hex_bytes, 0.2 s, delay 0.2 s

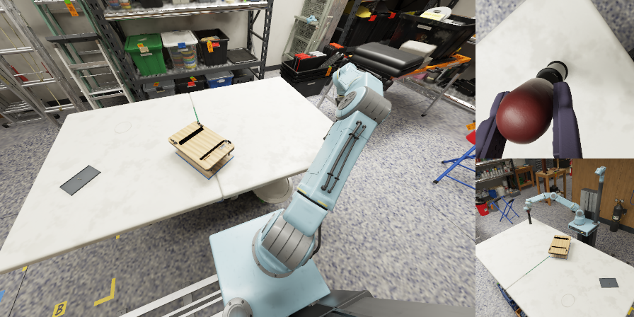R 546 478 675, 47 88 -4, -10 0 -99, 34. Base. Camera 687, 0 78 62, 100 0 0

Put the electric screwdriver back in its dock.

7FA7FF80F800800800A53800800800
